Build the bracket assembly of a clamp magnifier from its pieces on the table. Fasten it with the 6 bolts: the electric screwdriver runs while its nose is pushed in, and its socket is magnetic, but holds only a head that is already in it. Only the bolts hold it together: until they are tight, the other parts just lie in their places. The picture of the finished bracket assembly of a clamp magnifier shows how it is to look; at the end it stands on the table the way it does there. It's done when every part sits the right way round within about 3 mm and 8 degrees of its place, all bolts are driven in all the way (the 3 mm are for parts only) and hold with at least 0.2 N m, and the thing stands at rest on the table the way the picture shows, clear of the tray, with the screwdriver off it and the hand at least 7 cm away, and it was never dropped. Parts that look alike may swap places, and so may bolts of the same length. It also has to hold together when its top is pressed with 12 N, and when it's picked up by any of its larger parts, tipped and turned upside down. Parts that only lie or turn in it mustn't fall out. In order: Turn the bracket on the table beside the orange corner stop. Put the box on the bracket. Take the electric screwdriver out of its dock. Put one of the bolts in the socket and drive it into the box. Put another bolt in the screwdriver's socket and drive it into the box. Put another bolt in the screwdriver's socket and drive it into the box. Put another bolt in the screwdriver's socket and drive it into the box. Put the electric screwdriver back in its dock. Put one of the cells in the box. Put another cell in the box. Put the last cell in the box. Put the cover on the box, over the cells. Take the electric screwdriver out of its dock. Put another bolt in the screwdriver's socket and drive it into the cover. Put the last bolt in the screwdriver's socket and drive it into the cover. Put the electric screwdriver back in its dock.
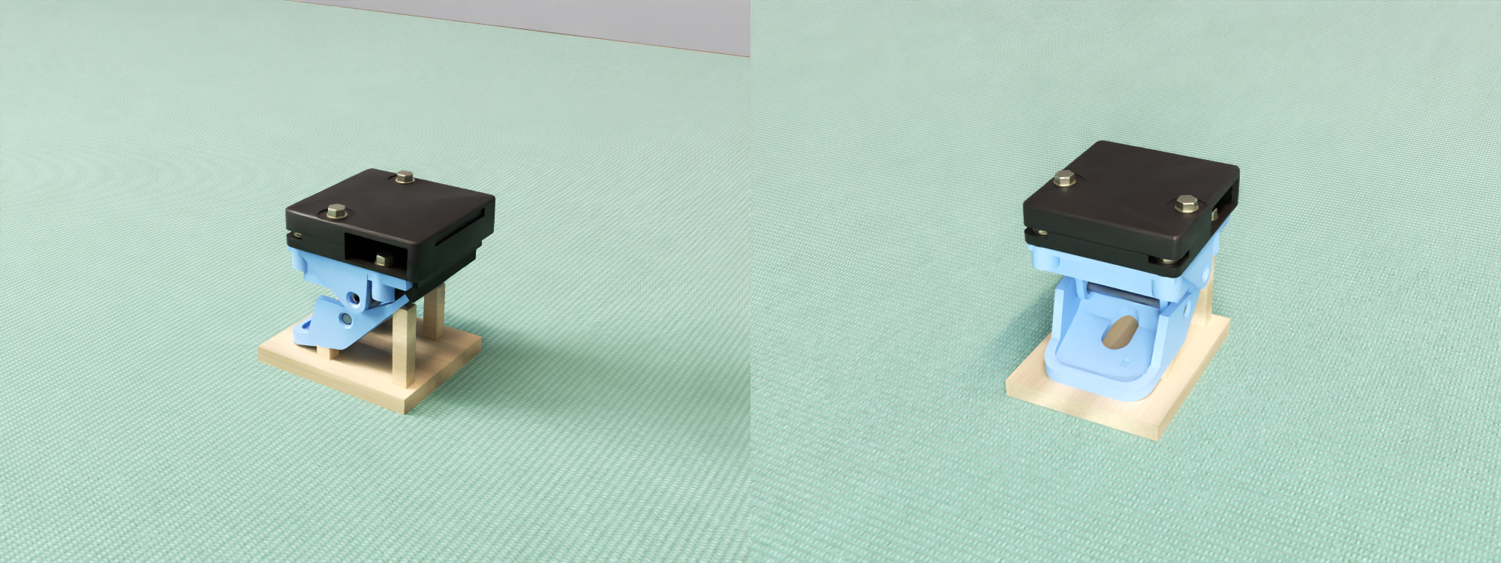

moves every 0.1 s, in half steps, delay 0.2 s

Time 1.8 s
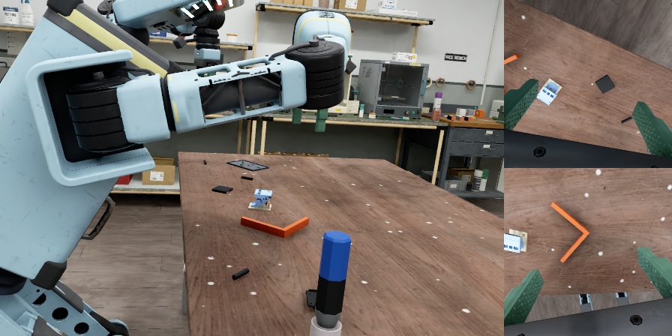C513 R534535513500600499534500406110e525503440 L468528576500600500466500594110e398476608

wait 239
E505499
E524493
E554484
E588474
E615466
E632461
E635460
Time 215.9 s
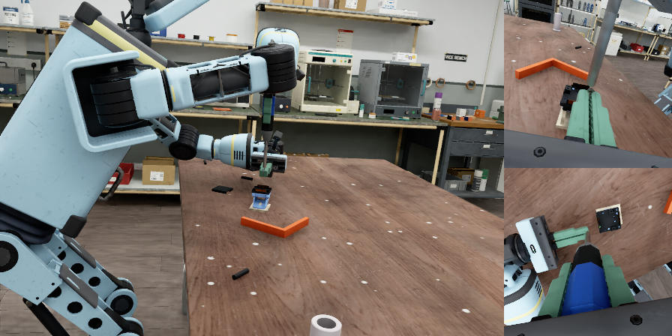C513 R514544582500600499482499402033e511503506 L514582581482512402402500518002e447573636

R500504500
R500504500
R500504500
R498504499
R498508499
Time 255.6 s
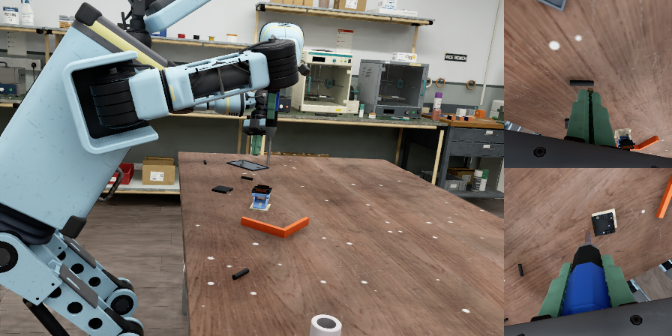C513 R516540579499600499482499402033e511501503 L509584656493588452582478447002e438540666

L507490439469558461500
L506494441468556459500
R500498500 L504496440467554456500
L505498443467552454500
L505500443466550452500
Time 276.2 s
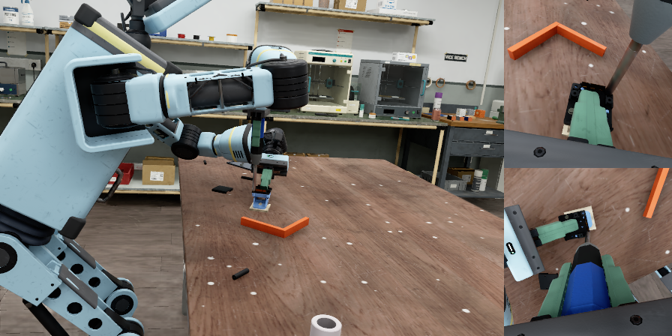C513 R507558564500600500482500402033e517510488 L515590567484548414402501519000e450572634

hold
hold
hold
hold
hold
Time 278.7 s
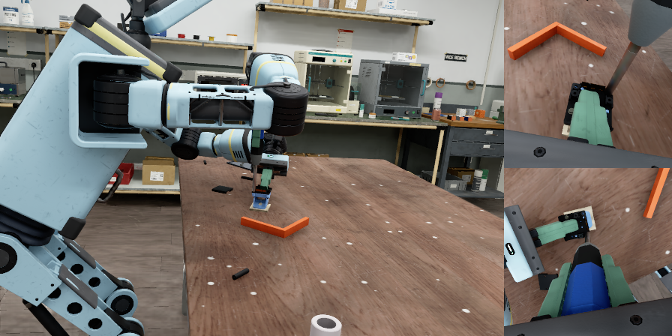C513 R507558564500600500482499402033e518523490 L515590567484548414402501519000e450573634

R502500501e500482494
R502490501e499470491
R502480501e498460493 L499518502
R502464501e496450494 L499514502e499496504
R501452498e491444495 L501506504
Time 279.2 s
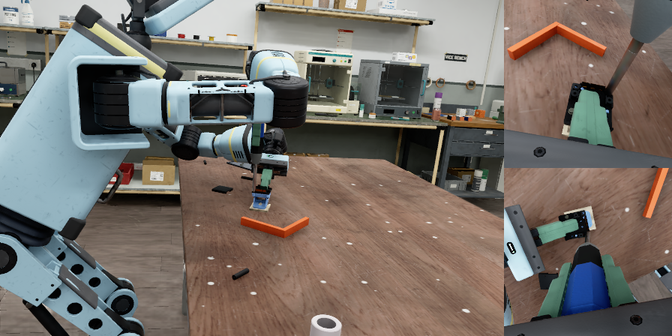C513 R507557564500600499482499402033e517518490 L515590567483548414402501519000e450573635

R500444500 L502492511
R498452499e493464502 L503476520
R499454502 L506460532e505480517
R500466500e492470499 L504460542
R501484498e493474495 L502470554506500502500
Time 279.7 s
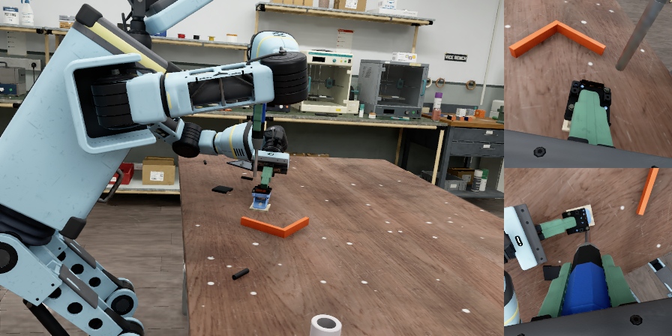C513 R507545564499600499482499402033e516506489 L515587570483549414402500519000e450570636

R502486501e493474495 L501468568509500499500
R500496500 L491486580513498498500
L485498590517498500500
L485502597519498500500
L486506599522498499500
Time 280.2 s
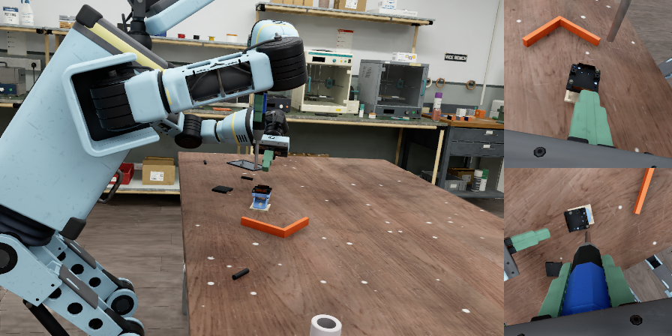C513 R507540564500600499482499402033e514500489 L515579586484555418402499518000e449564645

L486508599522498499500
L485506601522498499500
L485504601522498499500
L486502599522498499514e478456537
L487502602523498500506
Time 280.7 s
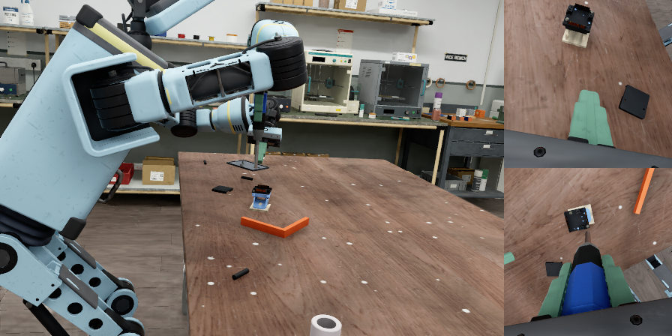C513 R507540564500600499482499402033e514500489 L511580614487570430401496515000e443557656

L487502603522498497500
L485506601522498497500
L487504603522496497505e481462525
L487502602522496499500
L487502603522496497500
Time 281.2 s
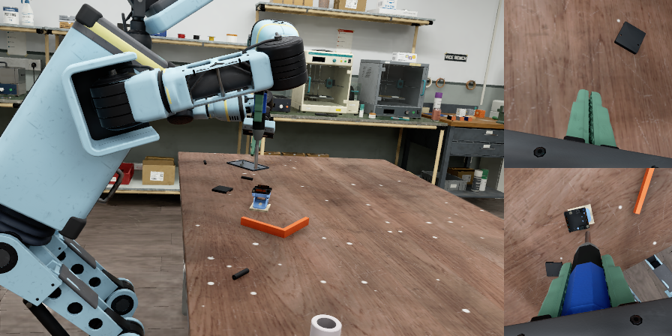C513 R507540564500600499482499402033e514500489 L507581642489583446401495512002e437547664

L487504602522496497500
L487504603522496497500
L485504601522498497500
L485506597520498497500
L486510593520496497500
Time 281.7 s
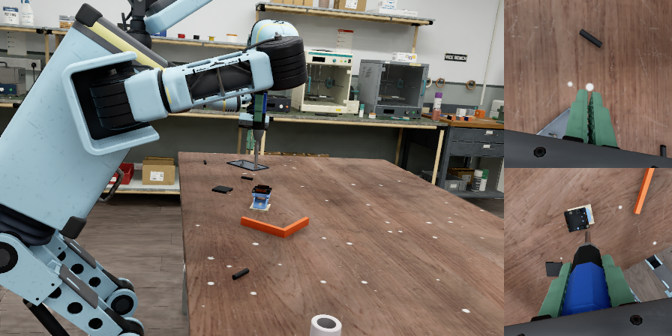C513 R507540564500600499482499402033e514500489 L504582671493593463400496507004e434539669

L487516595522496497500
L488526593522496497500
L491538584522496497500
L492544569520496497500
L494546553518498496500
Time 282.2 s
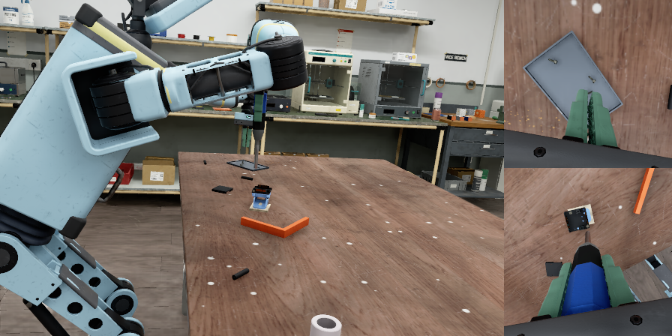C513 R507540564500600499482499402033e514500489 L500585695496598480400497504004e434535669

L497542533516498497500
L500532517513498498500
R500498500 L500520506509498499500
L500510500
hold
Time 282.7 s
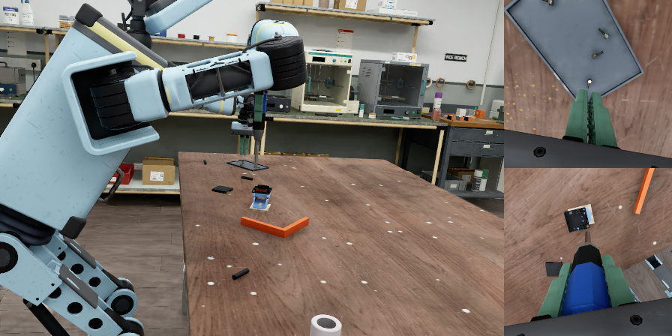C513 R507540564500600499482499402033e514500489 L498597710499600497400499500004e435538668

hold
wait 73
L500502500
L500504500500502500500
L500512500501504498500
L500520500503506499500
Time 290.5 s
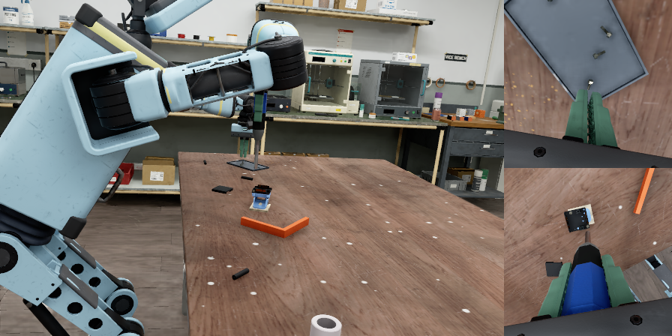C513 R507540564500600499482499402033e514500489 L498598710500600499400500500004e434539669

L500520500502506501500
L503514499
L503508499
L500506500
hold
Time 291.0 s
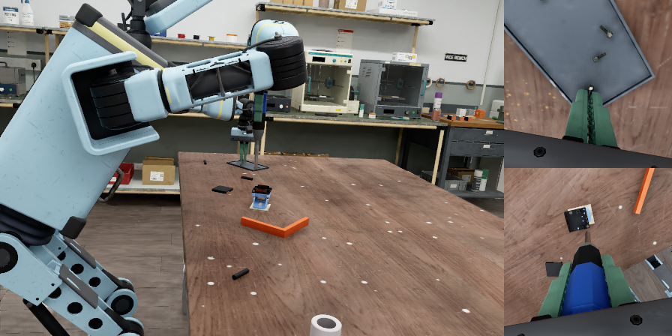C513 R507540564500600499482499402033e514500489 L499602710500600500400500504004e434541668

hold
L501500498
hold
L499500497
L499500496
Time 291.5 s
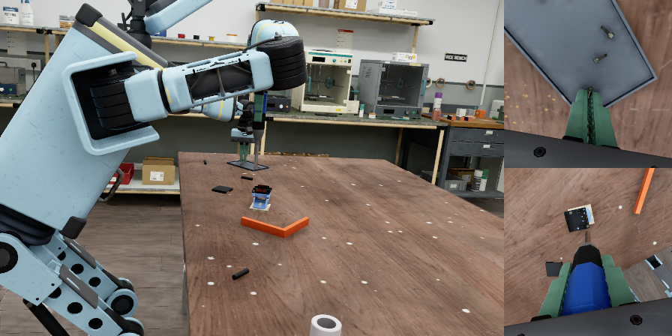C513 R507540564500600499482499402033e514500489 L499603710500600500400500504004e434541668

hold
L500504500
L500504500500500500495
hold
hold
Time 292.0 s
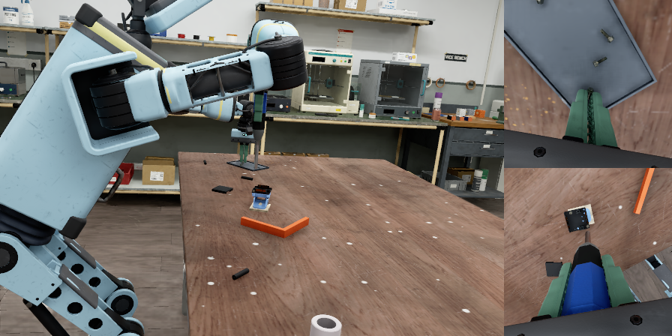C513 R507540564500600499482499402033e514500489 L499604710500600500400500504004e434541668

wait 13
L500502500
L500500500
L500488500
L501474498498500499500
L500460487496500501500
L504452472491502501500
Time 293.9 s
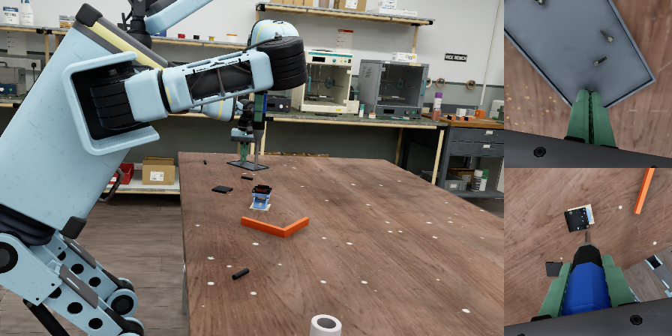C513 R507540564500600499482499402033e514500489 L499602710500600500400500504002e434541668

L507452450482502504500
L511460427473502505500
L514470412468504506500
L515478403466504507500
L516480400464504506500
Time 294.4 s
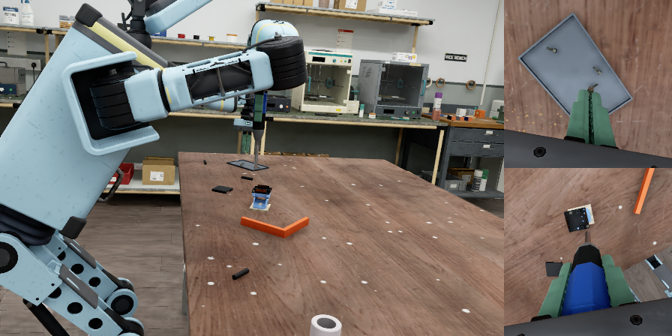C513 R507540564500600499482499402033e514500489 L501590696497599484400498506002e433537669

R501496503 L518478396462504506500
R507494511 L518478396464502506500
R511492523 L517478393464502506500
R519492541 L514480395463502504500
R528492559 L512484394463504504500
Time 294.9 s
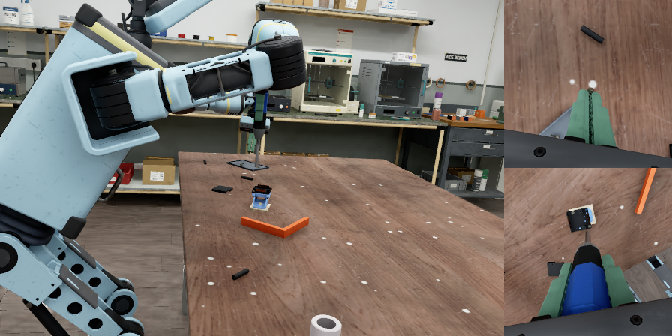C513 R508540566499600499482499402033e514500490 L505584668491587452401495510002e439540665

R530498559 L513492398464504504500
R526506552 L516496402464502504500
R520512535 L517498404464502504500
R508514520 L515500403464502504500
R502512507 L514502401464502504500
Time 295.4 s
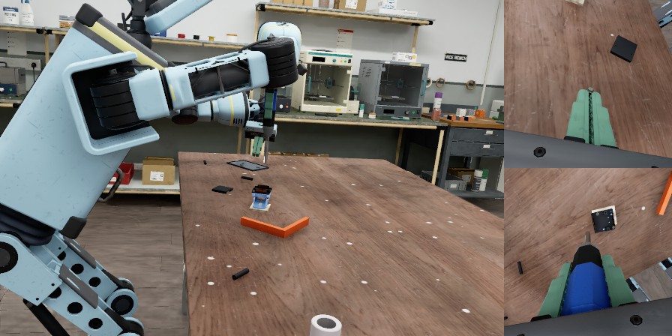C513 R515540580499600499482499402033e511500504 L509581640486566426401495515002e442547661

L515502399463502504500
R500500500 L515502399463500504500
L515500403465500503500
L512498407465500503500
L511498408467500503500
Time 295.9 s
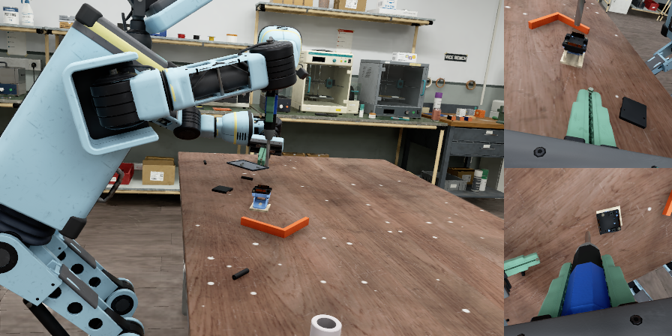C513 R516542581500600499482499402033e511501506 L514582612482536408402497518002e447559651

L508500418476500502500
L505500427482500502500
L500502441489500500500
L496506452
L493506466
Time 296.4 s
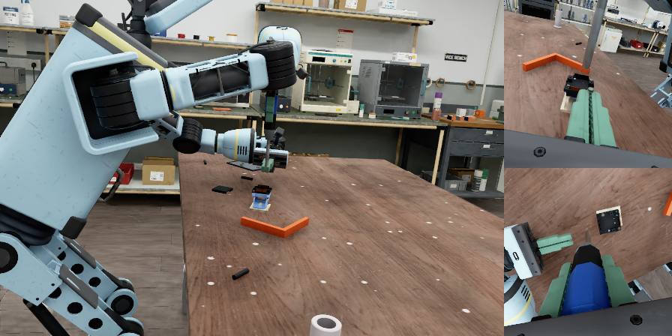C513 R516542581500600499482499402033e511501506 L516581589481513403402499519002e449568640

L493504476
L495502485
L496502492
hold
hold
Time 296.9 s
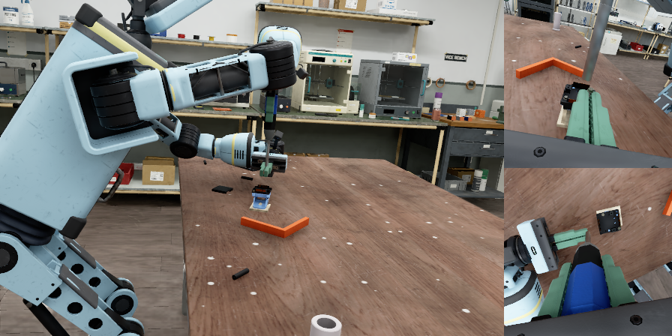C513 R516542581500600499482499402033e511501506 L514582581481512403402500519002e448572638

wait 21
R497500503
R492502504
R492504504
R495506502
R496506501 L500498500
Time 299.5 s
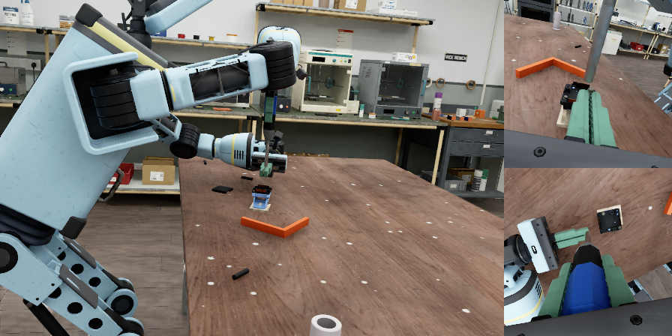C513 R515543582500600499482499402033e510502506 L514583582481512403402500519002e448572638

R498506499
R498504499
R500504500
R500504500
R500506500
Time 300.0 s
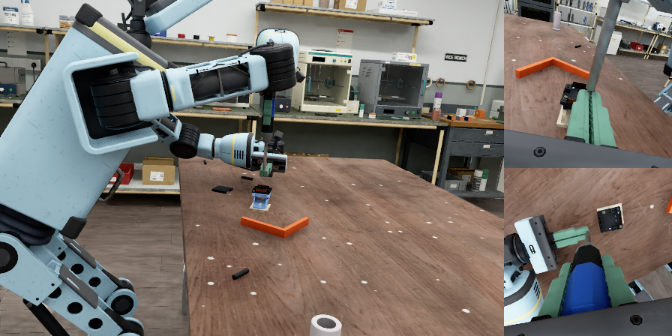C513 R514545582500600499482499402033e511503506 L514583582481512403402500519002e447572638

R500508500
R500508500
R500510500
R500510500
hold
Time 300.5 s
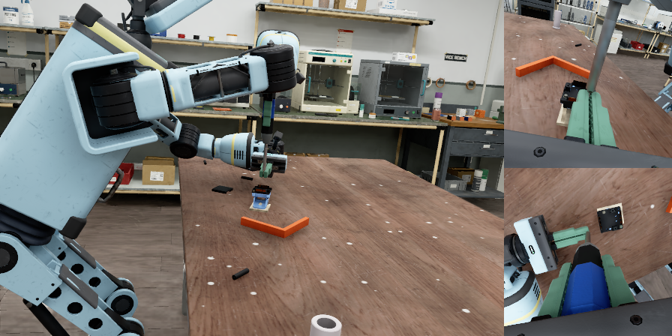C513 R514546582499600499482499402033e511503506 L514583582481513403402500519002e447572638

L501494498
R500500500
R500494500
hold
hold
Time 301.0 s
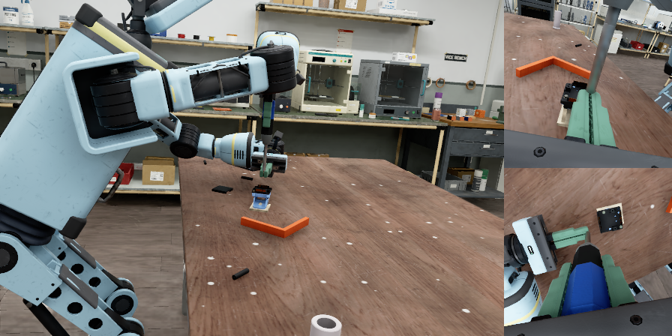C513 R514546582499600499482499402033e511503506 L514583581481513403402500519001e448572638

hold
hold
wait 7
L500500500500500500514
L500500500500500500504
hold
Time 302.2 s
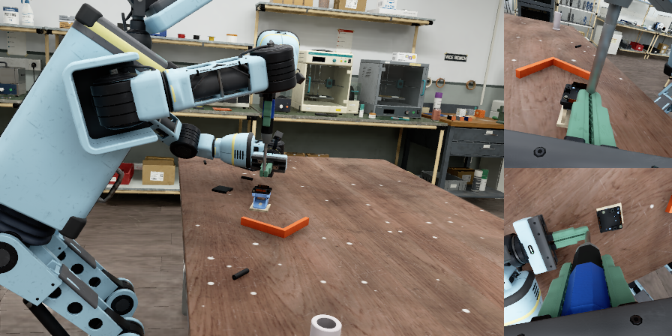C513 R514546582499600499482499402033e511503507 L514583581481512403402500519003e448572638

L500500500500500500495
L498500499500500500503
R500494500
R500490500 L499502502
R500486500 L499504502
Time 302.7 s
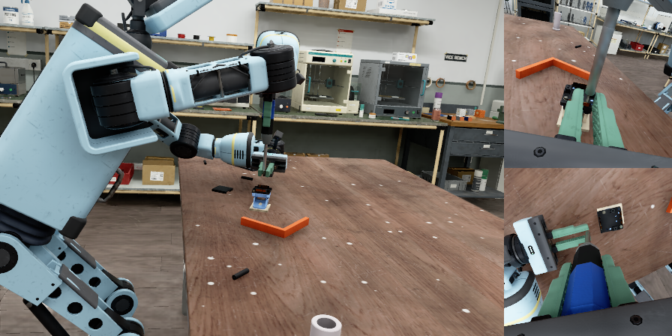C513 R514546582500600499482499402033e511503506 L514582581481512403402500519012e448572638

R499484497 L500504500500500500497
R494486492 L500506494504500499500e502494507
R493488485 L499506485511500498500
R490492480 L500504475518500496500
R487496476 L501504466525500496491
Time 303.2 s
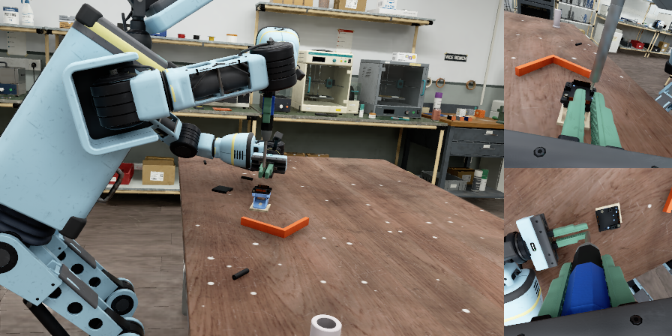C513 R514543581500600499482499402033e511502506 L514584581481514403402500519008e448572638

R486498474 L501504462527500495500
R486498474 L501504462527500495500
R487502476e504494476 L500504464527500495500
R488506481 L501506468525500494500
R492512487 L499510478518500496500
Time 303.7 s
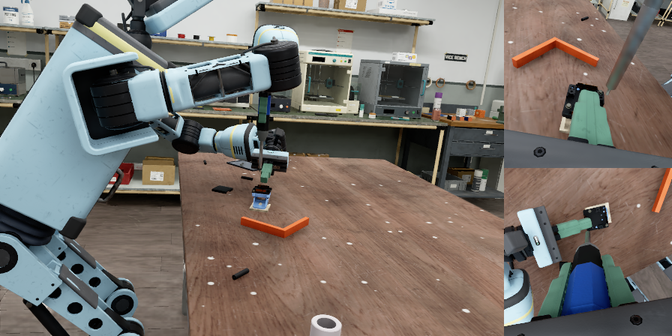C513 R510543574500600499482499402033e513502499 L514585571482538409402499519000e449569640

R496518494 L500512489509500499500
R500522500 L499514497
R499524502 L500516500
R500526500 L500516500
R501524498 L500516500
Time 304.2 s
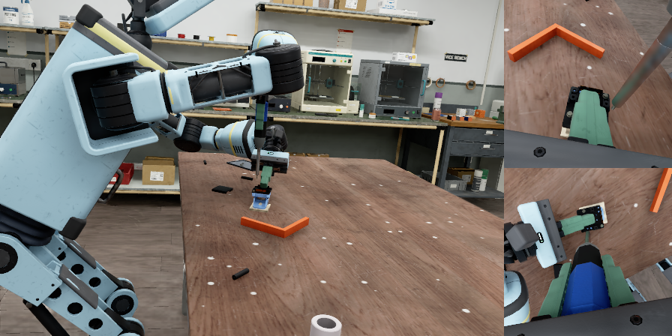C513 R509547572500600499482499402033e514503496 L514588567483549414402499519000e451567639

R503518499 L500514500
R500512500 L500516500
R500506500
R502502501 L499518502
hold
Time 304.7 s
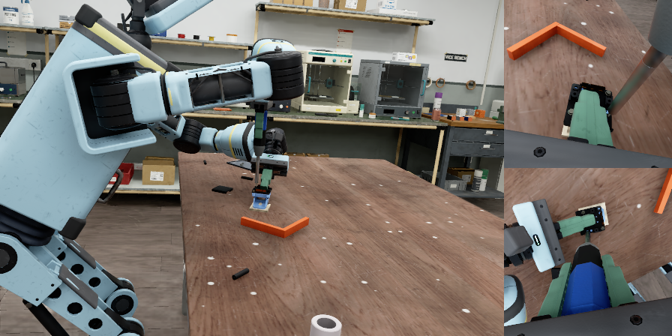C513 R509553572500600499482499402033e515506496 L515590567483548414402500519000e451568638

hold
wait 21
R502500501
R499502502
R499504502
R499506502
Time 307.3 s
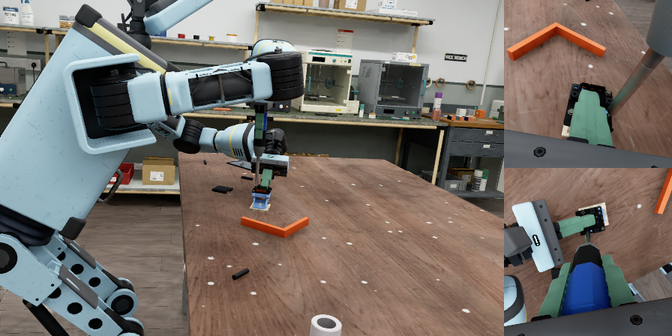C513 R509554572500600499482499402033e515507496 L515590567483547413402500519000e451568638

R502504501
R502504501
R502504501
R502504501
hold
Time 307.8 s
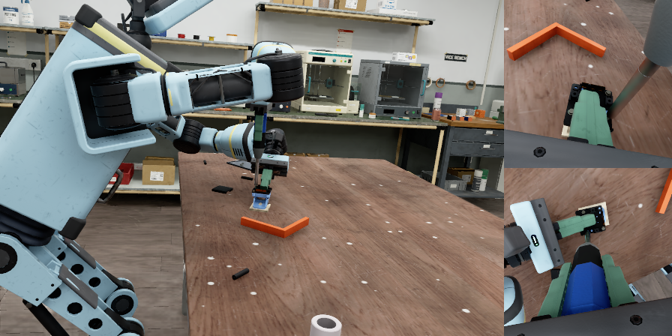C513 R509555572500600499482499402033e515507496 L515590567483547413402500519000e451568638

hold
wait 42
R502500501
R502504501
R502506501
R500506500
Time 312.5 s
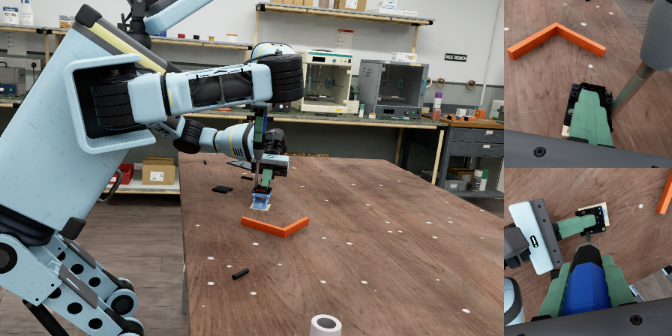C513 R509556572500600499482499402033e515508496 L515590567483547413402500519000e451568638

R500508500
hold
R502508501
R502508501
hold
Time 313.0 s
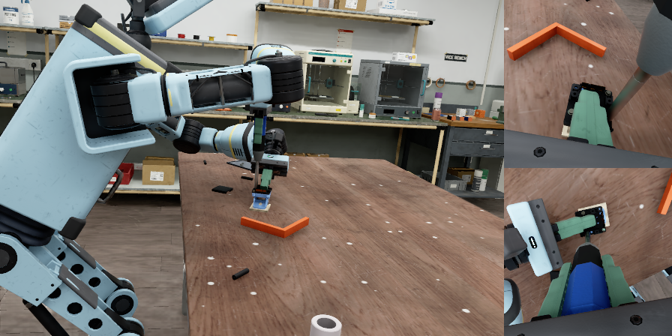C513 R509557572500600499482499402033e515508496 L515590567483547413402500519000e451568638

R502510501
hold
hold
hold
hold
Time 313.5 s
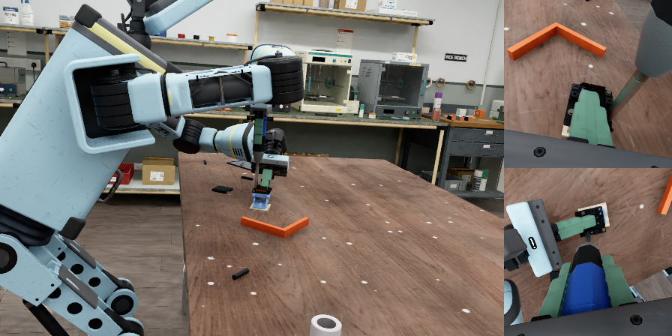C513 R509557572500600499482499402033e515509496 L515590567483547413402500519000e451568638

R502510501
hold
hold
hold
R502510501
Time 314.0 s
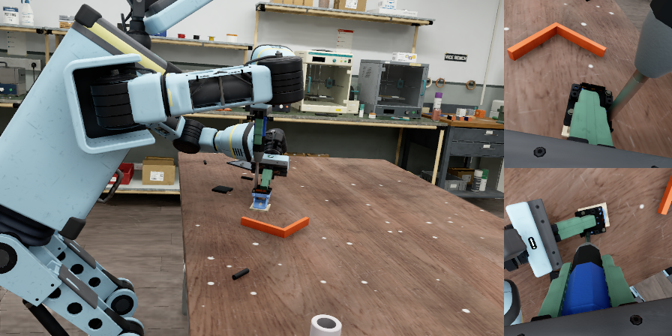C513 R509558572500600499482499402033e515509496 L515590567483547413402500519000e451568638

hold
hold
hold
R502510501
hold
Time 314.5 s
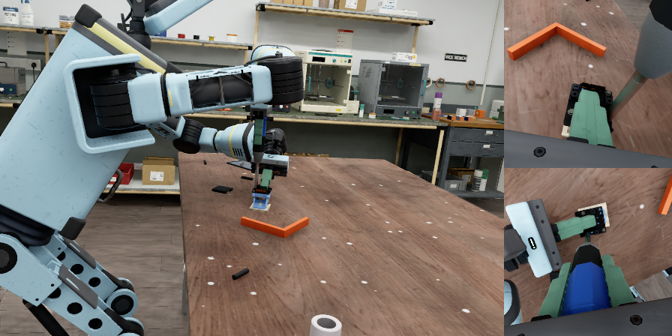C513 R509558572500600499482499402033e515509496 L515590567483547413402500519000e451568638

hold
R502510501
hold
hold
R502510501
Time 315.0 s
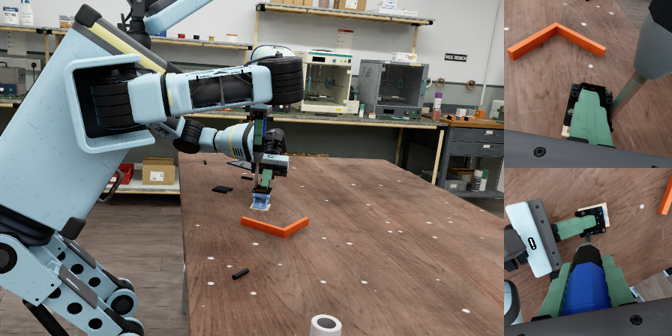C513 R509558572500600499482499402033e515509496 L515590567483547413402500519000e451568638

hold
hold
R502510501
hold
hold
